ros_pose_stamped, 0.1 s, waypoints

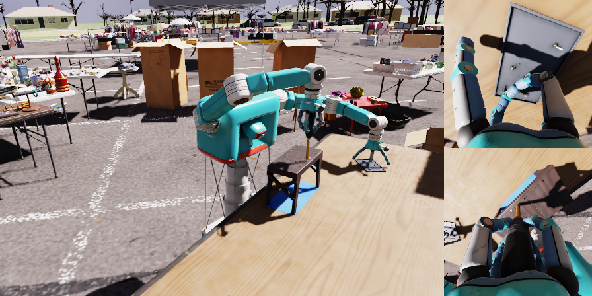R 481 -97 325, 1 -1 -100, -98 -17 -1, 28, tips 0 -20 122, 20 0 123, 0 21 122, -20 0 122. L 548 451 18, 0 0 -100, 30 -95 0, 0, tips 0 6 110, 84 0 117, 0 -6 110, -84 0 117. Base. Camera 1070 -1144 722, -67 64 -38, 70 71 -2
right_pose: {position: {x: 0.4805, y: -0.0970, z: 0.3245}, orientation: {x: -0.766, y: 0.643, z: -0.006, w: 0.000}}
right_gripper: {position: 0.0276}
right_thumb: {thumb_x: 0.0000, thumb_y: -0.0204, thumb_z: 0.1222}
right_index: {index_x: 0.0203, index_y: 0.0000, index_z: 0.1226}
right_middle: {middle_x: 0.0000, middle_y: 0.0206, middle_z: 0.1222}
right_ring: {ring_x: -0.0200, ring_y: 0.0000, ring_z: 0.1220}
left_pose: {position: {x: 0.5481, y: 0.4513, z: 0.0181}, orientation: {x: 0.989, y: 0.150, z: 0.000, w: 0.000}}
left_gripper: {position: 0.0000}
left_thumb: {thumb_x: 0.0000, thumb_y: 0.0058, thumb_z: 0.1103}
left_index: {index_x: 0.0845, index_y: 0.0000, index_z: 0.1174}
left_middle: {middle_x: 0.0000, middle_y: -0.0056, middle_z: 0.1101}
left_ring: {ring_x: -0.0840, ring_y: 0.0000, ring_z: 0.1174}
base: {forward: 0.0000, left: 0.0000, turn_left: 0.000}

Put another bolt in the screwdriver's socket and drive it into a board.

right_pose: {position: {x: 0.4813, y: -0.0978, z: 0.3169}, orientation: {x: -0.766, y: 0.643, z: -0.004, w: -0.006}}
right_gripper: {position: 0.0131}
right_thumb: {thumb_x: 0.0010, thumb_y: 0.0025, thumb_z: 0.1093}
right_index: {index_x: -0.0118, index_y: -0.0020, index_z: 0.1025}
right_middle: {middle_x: 0.0030, middle_y: -0.0114, middle_z: 0.1013}
right_ring: {ring_x: 0.0110, ring_y: -0.0020, ring_z: 0.1021}
left_pose: {position: {x: 0.5486, y: 0.4507, z: 0.0170}, orientation: {x: 0.989, y: 0.149, z: -0.001, w: -0.001}}
left_thumb: {thumb_x: 0.0000, thumb_y: 0.0044, thumb_z: 0.1085}
left_index: {index_x: 0.0844, index_y: 0.0000, index_z: 0.1175}
left_middle: {middle_x: 0.0000, middle_y: -0.0033, middle_z: 0.1086}
left_ring: {ring_x: -0.0839, ring_y: 0.0000, ring_z: 0.1175}
base: {forward: -0.0003, left: 0.0000, turn_left: 0.000}
